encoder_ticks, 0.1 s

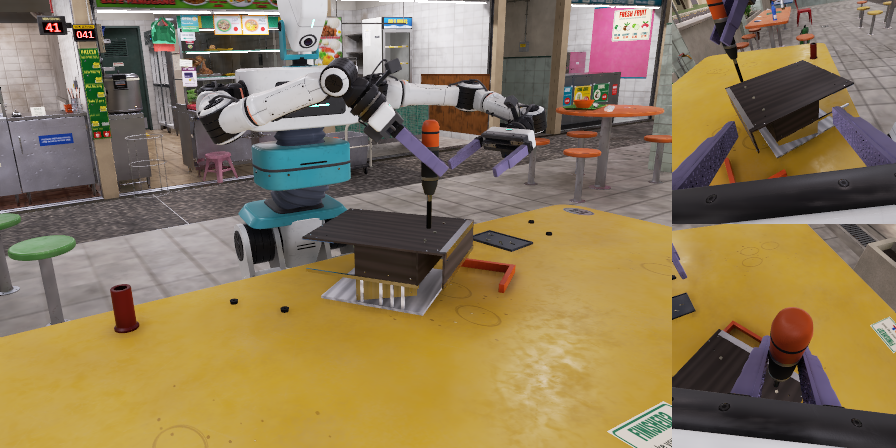R joints 85 14 -64 58 -90 64 -23, 674 43 295, 34 65 -68, 88 -47 0, 34. L joints 74 76 -83 83 -22 69 -92, 486 286 238, 20 -91 -36, -98 -21 0, 128. Torso joints 339. Base. Camera 1543 -577 500, -87 40 -29, 42 91 -4
3014,2203,1317,2710,1019,2776,1787,34,2886,2917,1107,2997,1798,2835,1002,128,339,0,0,2048

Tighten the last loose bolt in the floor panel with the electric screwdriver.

3016,2204,1319,2705,1021,2778,1781,0,2886,2918,1107,2998,1798,2835,1002,128,339,0,0,2048
